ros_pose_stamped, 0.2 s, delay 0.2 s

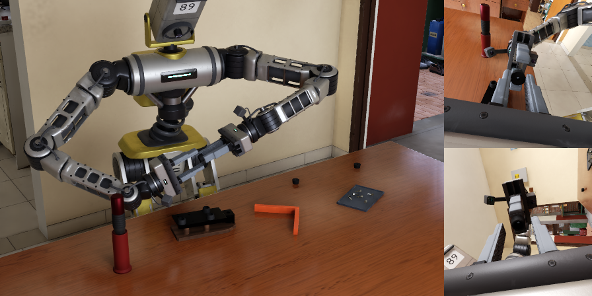R 389 -61 199, 0 94 34, 0 34 -94, 42. L 391 -33 208, 0 -94 -35, -100 0 0, 22. Base. Camera 1903 -668 916, -84 38 -39, 41 91 0
right_pose: {position: {x: 0.3893, y: -0.0613, z: 0.1989}, orientation: {x: -0.574, y: 0.000, z: 0.002, w: 0.819}}
right_gripper: {position: 0.0419}
left_pose: {position: {x: 0.3912, y: -0.0333, z: 0.2079}, orientation: {x: 0.579, y: -0.581, z: 0.405, w: 0.403}}
left_gripper: {position: 0.0223}
base: {forward: 0.0000, left: 0.0000, turn_left: 0.000}

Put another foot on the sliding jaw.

right_pose: {position: {x: 0.3896, y: -0.0580, z: 0.1994}, orientation: {x: -0.574, y: 0.001, z: 0.002, w: 0.819}}
left_pose: {position: {x: 0.3912, y: -0.0334, z: 0.2078}, orientation: {x: 0.580, y: -0.581, z: 0.405, w: 0.403}}
left_gripper: {position: 0.0188}
